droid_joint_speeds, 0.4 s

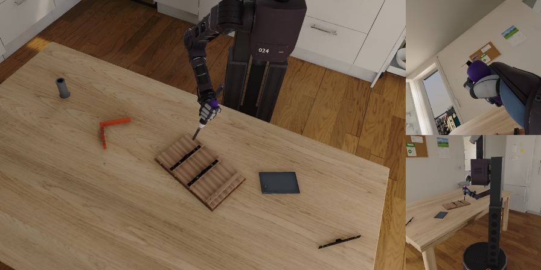R joints -40 25 -9 114 33 48 45, 314 -177 217, 80 59 13, 44 -71 55, 0, tips 30 51 88, 17 30 65, 5 27 62, -7 24 58, -18 24 55. Torso joints 733. Base. Camera 1186 -252 1208, -62 2 -79, -4 100 6

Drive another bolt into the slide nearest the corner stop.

[0.00, -0.01, 0.00, 0.00, 0.00, -0.01, -0.01, 1.00, 0.000, 0.000, 0.000, 0.000, 0.000, 0.000, 0.000, 0.000, 0.000, 0.000, 0.000, 0.000, 0.000, 0.000, 0.000, 0.000, -0.013, -0.062, -0.487]
